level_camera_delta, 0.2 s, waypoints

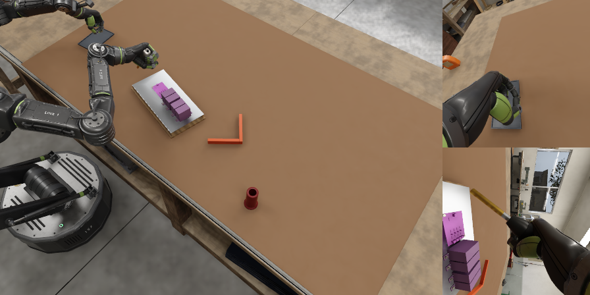R -235 917 953, 79 56 -24, 39 -17 90, 0, tips 35 63 103, 20 36 70, 6 35 69, -9 31 64, -22 31 61. L -555 1036 1295, 20 96 -20, -23 -16 -96, 0, tips 18 -40 105, 19 -52 107, 6 -45 63, -10 -43 56, -22 -42 51. Base. Camera 1863, 0 84 54, 100 0 0

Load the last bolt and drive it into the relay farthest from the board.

R445518581522495521500t498503498i500508486m500508488r498510490l501510491 L515467475486531489501t500496498i501503498m500500500r500500500l501500500 B500500500
